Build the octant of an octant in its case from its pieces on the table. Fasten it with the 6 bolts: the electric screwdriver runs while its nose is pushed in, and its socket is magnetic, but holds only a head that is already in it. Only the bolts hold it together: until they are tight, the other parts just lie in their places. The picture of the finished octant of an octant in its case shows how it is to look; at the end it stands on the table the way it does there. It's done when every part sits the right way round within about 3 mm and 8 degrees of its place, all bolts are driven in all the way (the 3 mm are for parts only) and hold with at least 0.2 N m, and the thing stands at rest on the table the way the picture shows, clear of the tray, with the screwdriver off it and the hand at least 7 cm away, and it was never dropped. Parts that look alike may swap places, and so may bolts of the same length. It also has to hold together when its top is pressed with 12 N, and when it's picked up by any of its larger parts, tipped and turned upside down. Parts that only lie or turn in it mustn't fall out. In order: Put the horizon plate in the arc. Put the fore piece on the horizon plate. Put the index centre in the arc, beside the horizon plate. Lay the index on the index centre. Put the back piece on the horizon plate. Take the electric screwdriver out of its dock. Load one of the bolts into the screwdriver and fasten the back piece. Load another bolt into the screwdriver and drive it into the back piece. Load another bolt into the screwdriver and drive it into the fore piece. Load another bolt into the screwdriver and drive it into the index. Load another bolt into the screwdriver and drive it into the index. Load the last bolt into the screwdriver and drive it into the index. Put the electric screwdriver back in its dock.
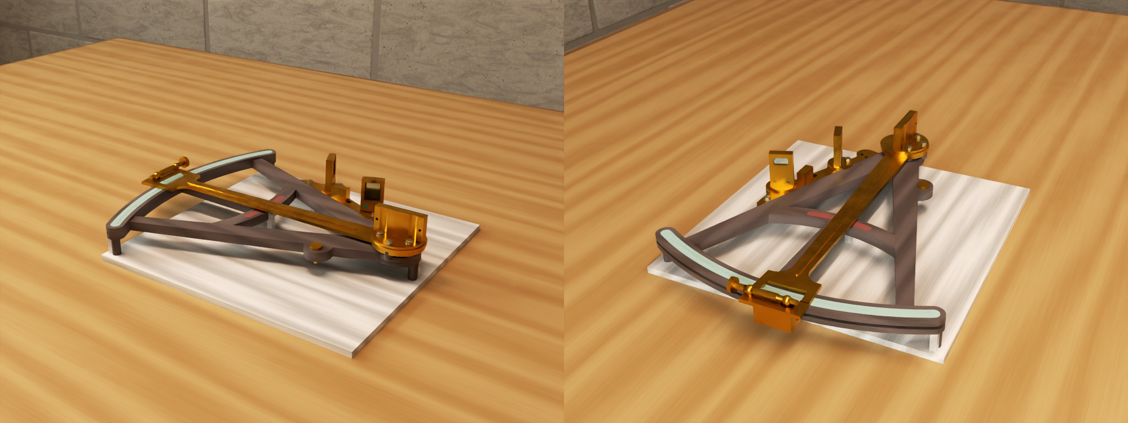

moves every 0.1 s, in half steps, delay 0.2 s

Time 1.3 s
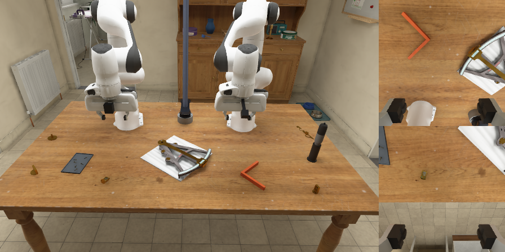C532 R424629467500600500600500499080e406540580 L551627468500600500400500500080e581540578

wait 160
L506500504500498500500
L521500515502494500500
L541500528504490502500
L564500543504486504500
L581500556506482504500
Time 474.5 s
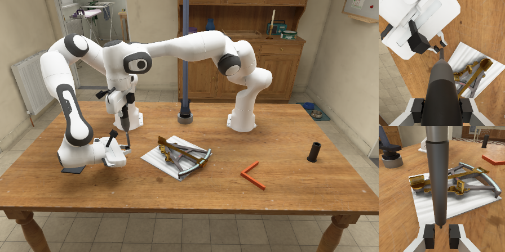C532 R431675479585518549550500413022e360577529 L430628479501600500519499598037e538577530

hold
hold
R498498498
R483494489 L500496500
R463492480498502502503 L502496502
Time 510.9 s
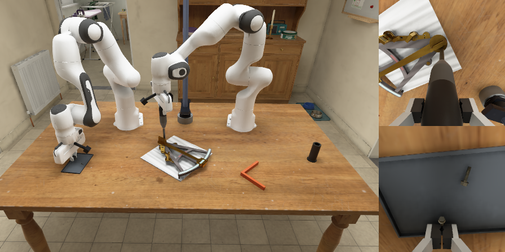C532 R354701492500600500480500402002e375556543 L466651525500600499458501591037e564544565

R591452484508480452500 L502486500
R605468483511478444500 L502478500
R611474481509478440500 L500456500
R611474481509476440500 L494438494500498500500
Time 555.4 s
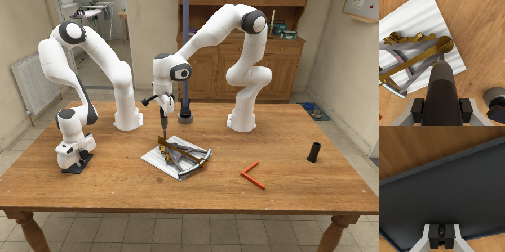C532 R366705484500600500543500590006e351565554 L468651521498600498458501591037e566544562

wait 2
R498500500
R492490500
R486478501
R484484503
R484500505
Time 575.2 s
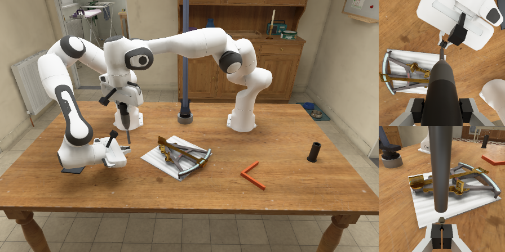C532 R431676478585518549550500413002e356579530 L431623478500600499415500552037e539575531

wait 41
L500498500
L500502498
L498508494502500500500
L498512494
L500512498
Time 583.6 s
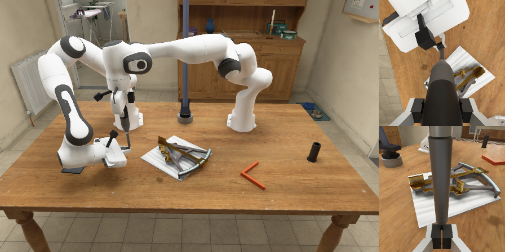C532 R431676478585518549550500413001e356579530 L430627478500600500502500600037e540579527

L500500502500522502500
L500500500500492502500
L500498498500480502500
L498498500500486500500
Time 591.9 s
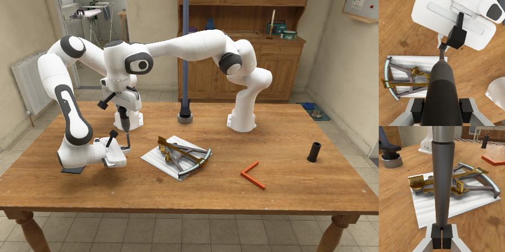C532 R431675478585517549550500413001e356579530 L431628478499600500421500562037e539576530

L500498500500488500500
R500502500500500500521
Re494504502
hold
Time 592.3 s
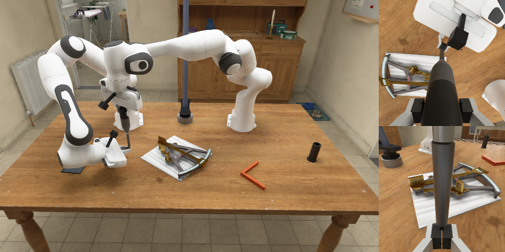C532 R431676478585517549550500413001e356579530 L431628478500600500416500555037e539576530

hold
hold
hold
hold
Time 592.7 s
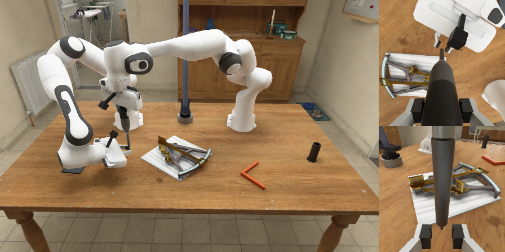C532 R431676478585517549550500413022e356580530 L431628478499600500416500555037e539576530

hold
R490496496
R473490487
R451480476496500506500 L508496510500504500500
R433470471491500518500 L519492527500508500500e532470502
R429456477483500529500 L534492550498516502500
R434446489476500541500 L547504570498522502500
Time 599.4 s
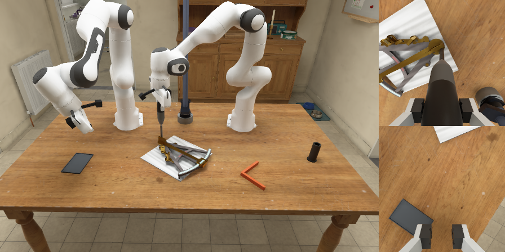C532 R395643472537591521549500413022e406542564 L464646526496600497458501591037e566543566

hold
hold
hold
hold
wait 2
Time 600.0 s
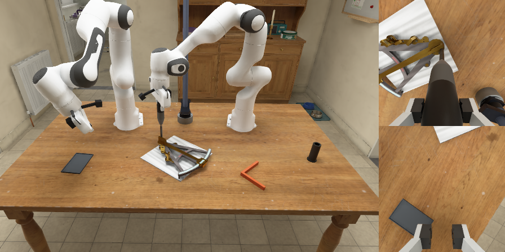C532 R395643472537591521549500413022e406542564 L464646526496600497458501591037e566544565

hold
hold
hold
hold
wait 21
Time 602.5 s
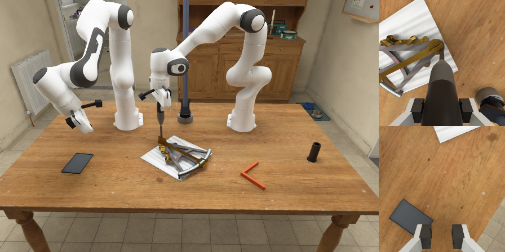C532 R395643472537591521549500413022e406542564 L464646526496600497458501591037e566544565

hold
hold
hold
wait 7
L498500500
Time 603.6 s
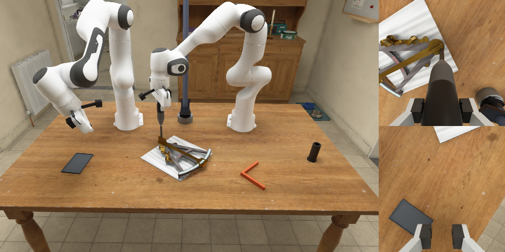C532 R395643472537591521549500413022e406542564 L464646526496600497458501591037e566544565

L496502500500500498500
L496504500
L498504500
L500504502
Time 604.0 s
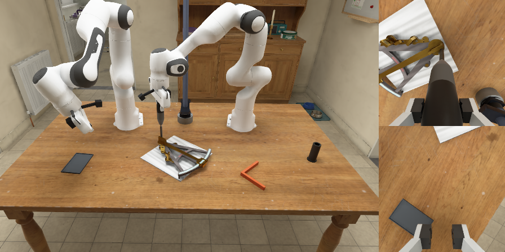C532 R395643472537591521549500413022e406542564 L463647526497600497457502590037e566544564

hold
hold
hold
hold
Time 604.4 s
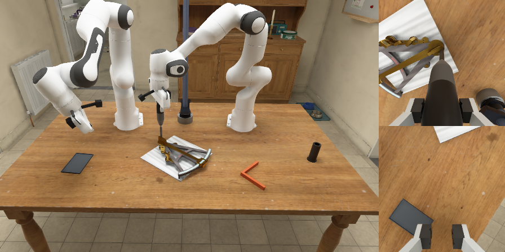C532 R395643472537591521549500413022e406542564 L463648526497600496458502591037e566544562

hold
L500498500
L500504500
L500506500
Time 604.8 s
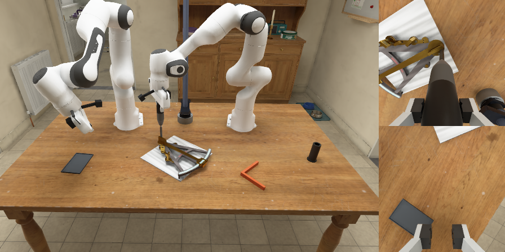C532 R395643472537591521549500413022e406542564 L463648526497600496458502591037e566544562

hold
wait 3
L500500500
L500502500
L500504500
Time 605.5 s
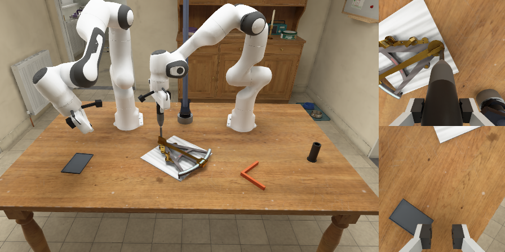C532 R395643472537591521549500413022e406542564 L463649526497600496458502591037e566545561

L500506500
L500508500
hold
hold
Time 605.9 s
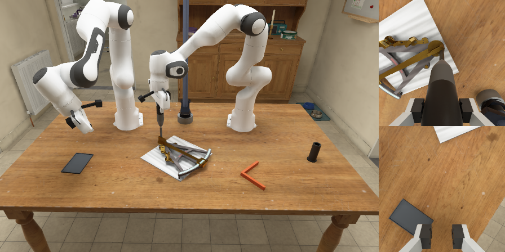C532 R395643472537591521549500413022e406542564 L463649526497600497457502590037e566545560

L502506500
hold
hold
L500506500
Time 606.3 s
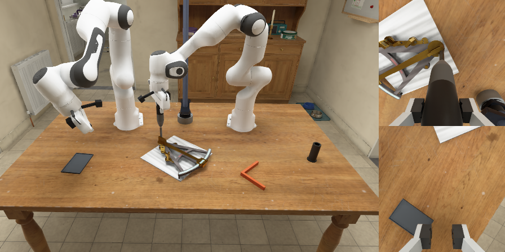C532 R395643472537591521549500413022e406542564 L463649526497600496458502591037e566545559

L500508500
hold
hold
L502506500
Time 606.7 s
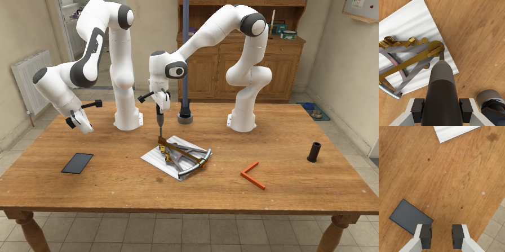C532 R395643472537591521549500413022e406542564 L463650526498600496458502590037e566545559

L502508500
hold
hold
hold
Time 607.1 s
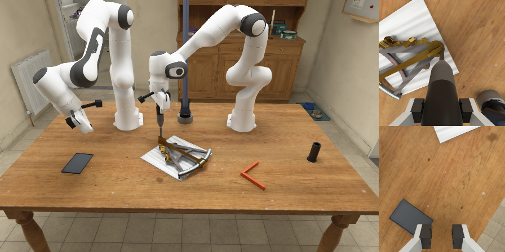C532 R395643472537591521549500413022e406542564 L463650526498600497458502591037e566545558

L502508500
hold
hold
hold
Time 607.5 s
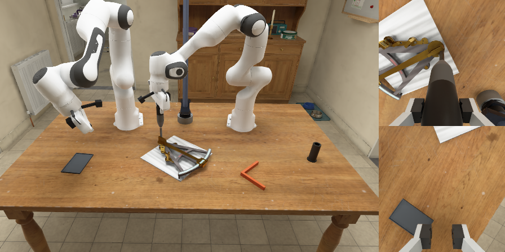C532 R395643472537591521549500413022e406542564 L463650526498600497458502590037e566545558

L500508500
hold
L502508500
hold
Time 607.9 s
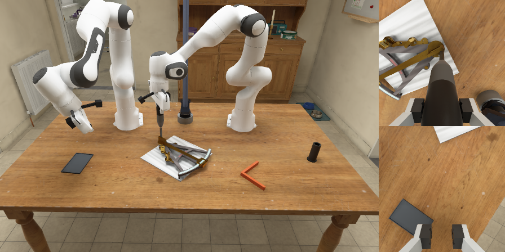C532 R395643472537591521549500413022e406542564 L463650526498600497457502590037e566545558

hold
hold
L502508502
hold
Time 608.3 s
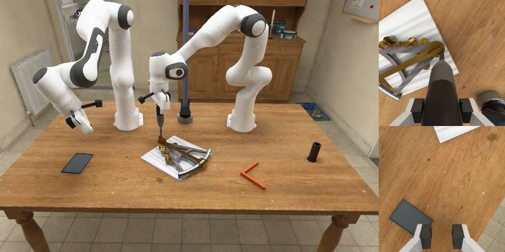C532 R395643472537591521549500413022e406542564 L463651526497600497457502590037e566545558

hold
L500508500
hold
hold
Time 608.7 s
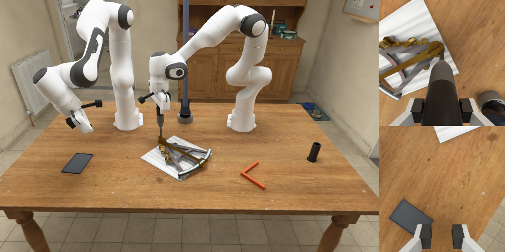C532 R395643472537591521549500413022e406542564 L463651526497600497457502590037e566545558

hold
L502508500
hold
hold
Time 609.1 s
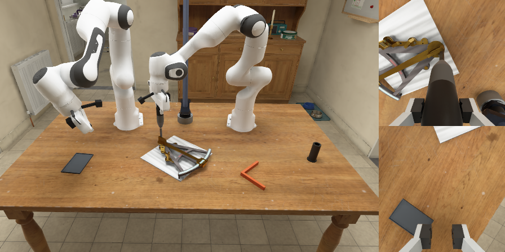C532 R395643472537591521549500413022e406542564 L463651526498600497457502590037e566546557

L502508502
hold
hold
hold
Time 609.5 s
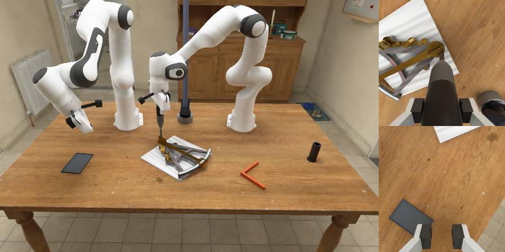C532 R395643472537591521549500413022e406542564 L463651526498600497457502590037e566546557

hold
hold
hold
hold
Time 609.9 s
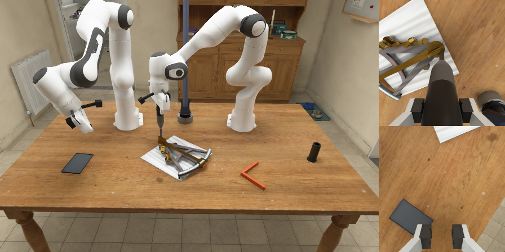C532 R395643472537591521549500413022e406542564 L463651526498600496457502590037e566546557

hold
hold
hold
hold
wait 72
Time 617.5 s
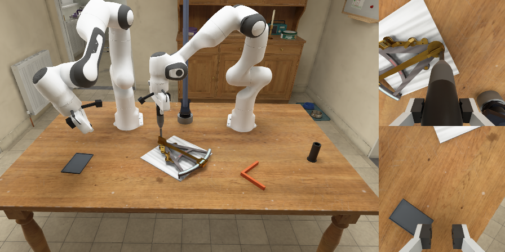C532 R395643472537591521549500413022e406542564 L463651526498600496457502590037e566546557

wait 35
L502504500
L502496500
L502486500
L504478502
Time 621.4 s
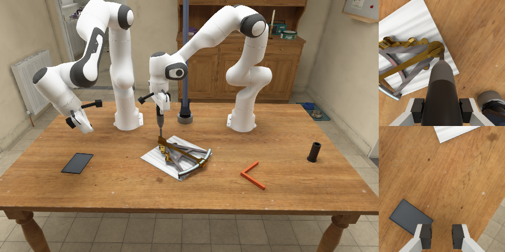C532 R395643472537591521549500413022e406542564 L463651526497600497458502591037e566546557

L508458504
L516438505500498498500
L538440502500492498500e484496669
L570456493498484498500
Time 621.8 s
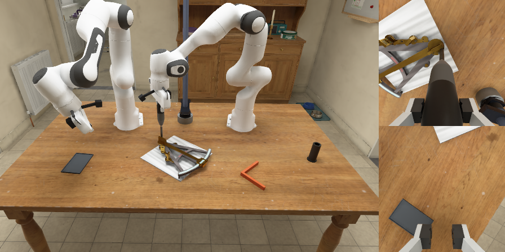C532 R395643472537590521550500413022e406542564 L464646526497600497458501591037e566544566

L595470485498478500500
L607480483500478500500
L611486483500478498500
L613488485500478498500
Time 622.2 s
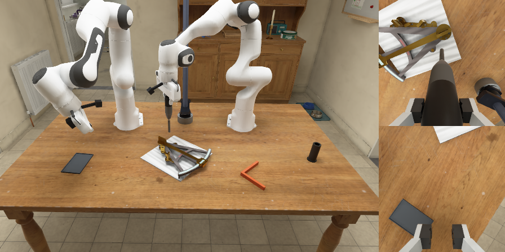C532 R395643472537590521549500413022e405542564 L477637525497600497449501586037e566544597

L611490485500476498500e526526573
L613492483500476498500
L613492481500478498500
L611492483500478498500
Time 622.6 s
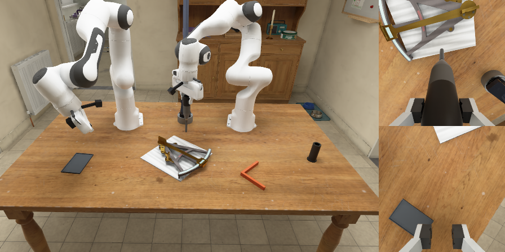C532 R395643472537590521550500413022e406542564 L500635522497600497436500577037e573548614

L609492483500478496500e508530548
L609490481500478496500
L611490481502476498500
L613490481502476498500
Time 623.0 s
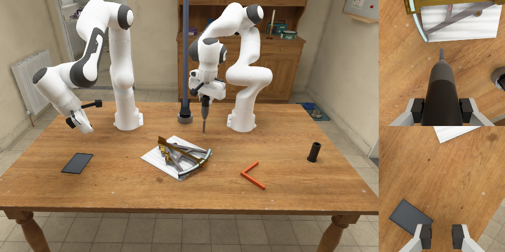C532 R395643472537590521550500413022e406542564 L523633519498600497424500566037e577554625

L613490481500476498500e483524527
L611492481500478498500
L611492483500478498500
L613492485500478498500
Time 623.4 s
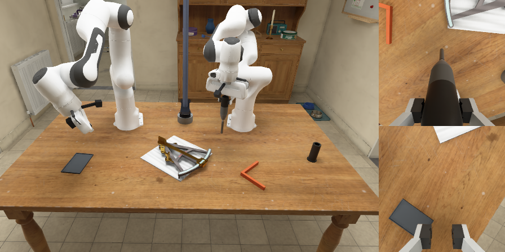C532 R395643472537591521550500413022e406542564 L546632515498600497415500552037e575559631

L615492486500476498500e462506496
L613492483500476496500
L611492481500476496500
L611490481500476498500
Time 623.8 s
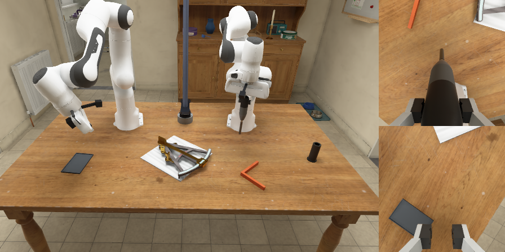C532 R395643472537591521549500413022e406542564 L569631512498600497408499538037e570561632

L613492481500476498500
L613492483500478498500
L611492485502478498500e487466439
L611490485502476498500
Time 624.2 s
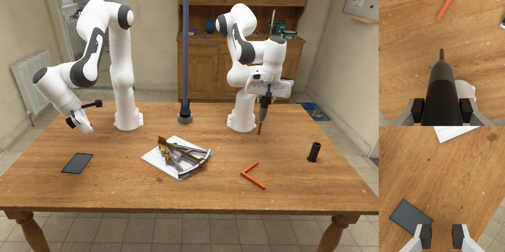C532 R395643472537591521549500413022e406542564 L592629508499600497402499522037e564556625

L611490483500476496500
L611490483500478498500
L613490483500478498500
L617490486500476498500
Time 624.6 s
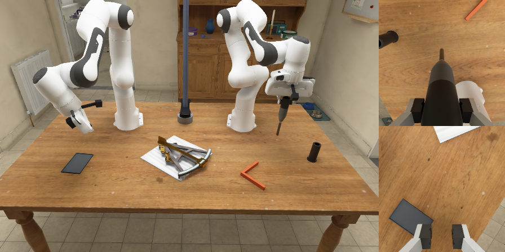C532 R395643472537591521549500413022e406542564 L615628505499600498400499506037e564549611

L617488486500476498500
L615488486502478498500
L611496483502478498500
L607506485500478498500
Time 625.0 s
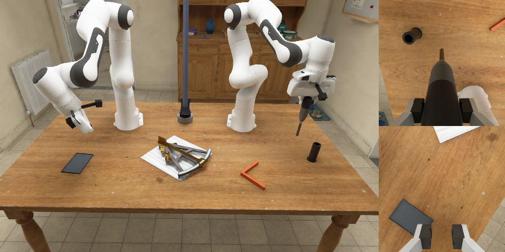C532 R395643472537591521549500413022e406542564 L639626502499600498401499490037e571543597

L585522490500484498500
L552538495500490498500
L522538497
L508520498
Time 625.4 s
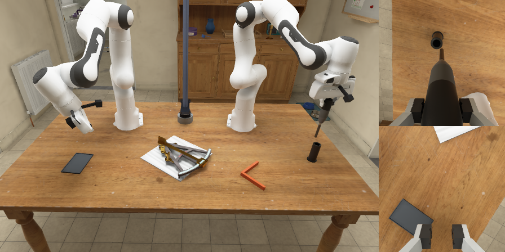C532 R395643472537591521550500413022e406542564 L659627499499600499403499476037e582540584

hold
hold
hold
hold
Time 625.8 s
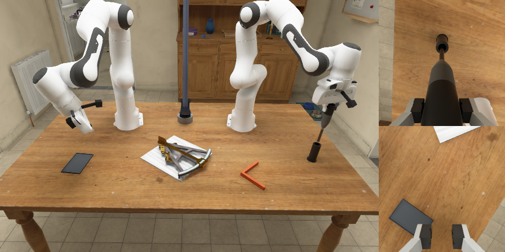C532 R395643472537591521550500413022e406542564 L662632499500600499403500474037e585540581

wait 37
L500502500
L498520500
L498540500
L498556500
L500562500
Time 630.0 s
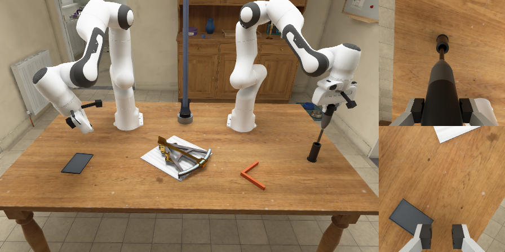C532 R395643472537591521549500413022e406542564 L662634499501600499403500474037e585540581

L500564500
L500562500
L500554500
L500544500
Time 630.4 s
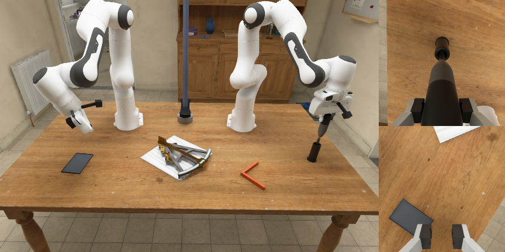C532 R395643472537591521550500413022e406542564 L662647499500600499403500474037e590540576

L500528500
L498516500
L498508500
L498506498
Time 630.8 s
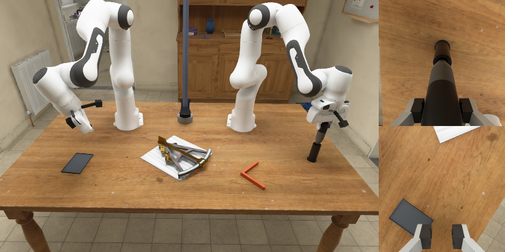C532 R395643472537591521550500413022e406542564 L662657499500600499403500474037e594541571

L500506500
L500506500
L500504500
L500502500
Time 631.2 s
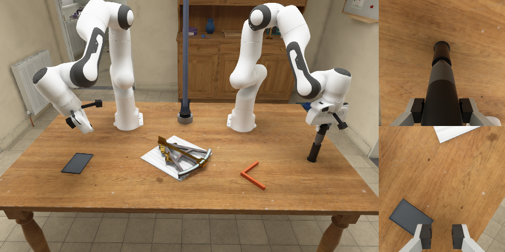C532 R395643472537591521549500413022e406542564 L662659498500600499403500474037e595542570

hold
L500500500
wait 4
L500502500500500500540
L500502500500500500540
L500502500500500500540
